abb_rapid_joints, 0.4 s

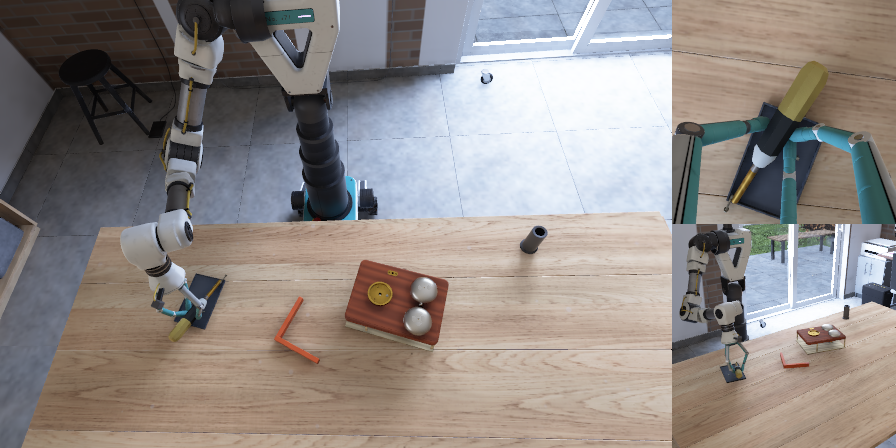R joints 22 26 -15 100 28 -99 131, 599 -326 800, 24 1 -97, -37 -92 -10, 18, tips 0 -25 198, 4 10 195, -4 10 195. Torso joints 394. Base. Camera 908 167 1808, -49 -9 -86, -2 100 -9
MoveAbsJ [22.5,25.7,-15.3,100.1,27.5,-99.3,131.0], vmax, fine, tool0;
g_MoveTo 18.2;
Set_thumb [0.0,-24.6,198.3];
Set_index [3.8,10.2,195.2];
Set_middle [-3.9,10.2,195.3];
Set_torso [393.7];
Set_base [0.0,0.0,0.0];

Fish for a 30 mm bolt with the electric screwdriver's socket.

MoveAbsJ [26.3,24.1,-21.8,97.3,20.7,-104.8,135.0], vmax, fine, tool0;
g_MoveTo 20.9;
Set_thumb [0.0,8.6,186.3];
Set_index [-17.9,-11.1,181.3];
Set_middle [18.1,-11.1,181.4];
Set_base [-0.1,0.0,0.0];
